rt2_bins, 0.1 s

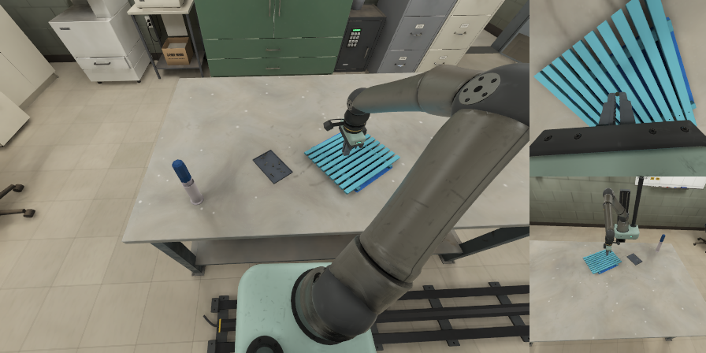R 537 -175 74, 1 -12 -99, 99 11 0, 6. Base. Camera 5 149 670, 57 -1 -82, -2 -100 0

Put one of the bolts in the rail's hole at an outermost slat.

0 127 110 129 141 130 133 255 128 128 128
